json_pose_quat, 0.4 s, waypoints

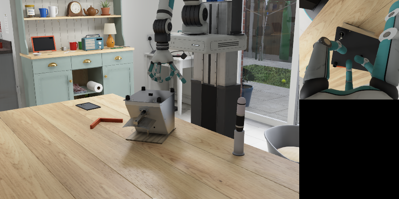R 383 155 244, 0 -1 -100, 100 -2 0, 30, tips 0 -23 133, 112 -37 130, 13 18 132, -14 18 133, -112 -36 129. Base. Camera 1339 1481 571, -54 -81 -24, -83 56 -2
{"arm": {"position": [0.383, 0.155, 0.244], "rotation": [0.002, 0.714, 0.700, -0.002], "gripper": 0.030, "thumb": [0.000, -0.023, 0.133], "index": [0.112, -0.037, 0.130], "middle": [0.013, 0.018, 0.132], "ring": [-0.014, 0.018, 0.133], "little": [-0.112, -0.036, 0.129]}, "base": [0.000, 0.000, 0.000]}

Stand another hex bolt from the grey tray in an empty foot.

{"arm": {"position": [0.360, 0.152, 0.243], "rotation": [-0.001, 0.885, 0.465, -0.001], "ring": [-0.013, 0.019, 0.133], "little": [-0.112, -0.037, 0.129]}}
